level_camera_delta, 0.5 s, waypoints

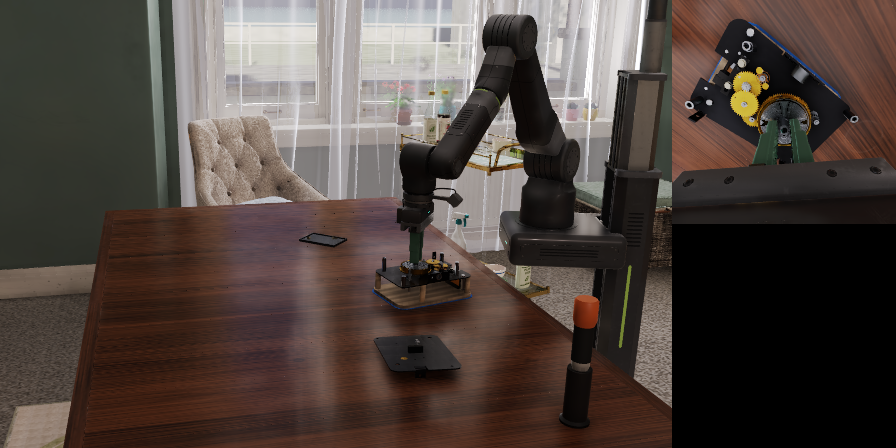R 189 549 1665, 0 100 0, -37 -1 -93, 14. Base. Camera 1403, 0 27 96, 100 -1 0

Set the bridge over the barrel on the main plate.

R496477471499495504505
